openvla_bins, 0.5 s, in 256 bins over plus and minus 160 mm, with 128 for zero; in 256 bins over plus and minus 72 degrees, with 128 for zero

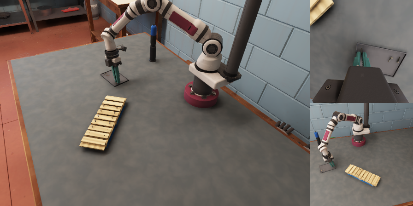R -203 -123 1146, 7 82 57, -72 -35 60, 6. Camera 685, 4 -75 -66

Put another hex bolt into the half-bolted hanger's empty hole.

128 122 123 128 128 128 0
